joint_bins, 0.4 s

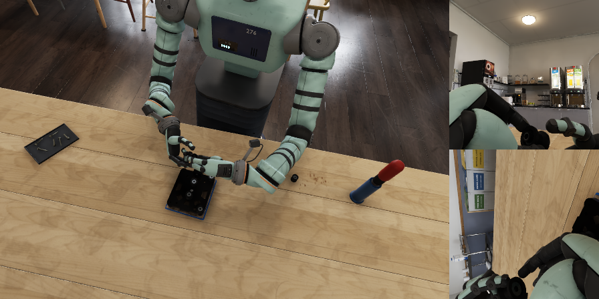R joints 24 12 -17 117 56 -52 140, 520 -5 958, 31 86 39, 67 9 -74, 21, tips 13 16 104, 13 63 106, 5 36 62. L joints 41 13 -5 92 113 -73 8, 527 4 965, -25 -88 -40, -69 45 -57, 5, tips 13 -26 104, 13 -49 106, 5 -37 53. Torso joints 192. Base. Camera 846 158 1554, -53 -12 -84, -32 94 7

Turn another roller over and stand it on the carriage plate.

129 126 127 127 126 127 129 63 128 129 128 128 126 128 128 128 128 128 128 128 128 128 128 128 0 128 128 128 128 128 128 128 128 128 128 128 128 128
